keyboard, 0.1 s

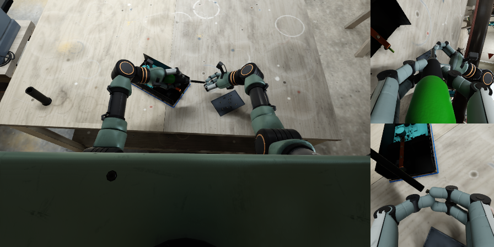R 103 736 489, -63 71 31, 58 16 80, 0, tips 0 -5 129, 12 4 131, -12 4 131. L -27 644 448, 79 55 27, 53 -83 13, 20, tips 0 21 145, 12 -16 146, -12 -17 146. Base. Camera 830, 0 93 36, 100 0 0

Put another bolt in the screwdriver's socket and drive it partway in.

R> d5 f3 w1 thumb 0 1 -1 index 0 -1 -1 L> x14
